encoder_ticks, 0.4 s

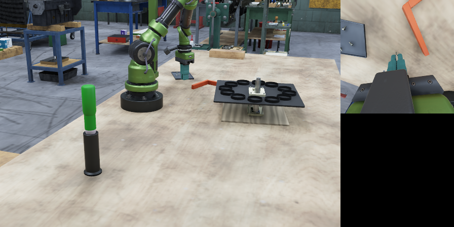R joints -37 37 52 117 -58 53 54, 74 372 39, 3 3 -100, 74 -67 0, 6. Camera 563 -1418 504, -28 90 -33, 95 30 1
1629,2467,2644,3376,1392,2649,2663,6

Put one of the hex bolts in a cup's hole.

1792,2458,2655,3295,1531,2776,2626,0
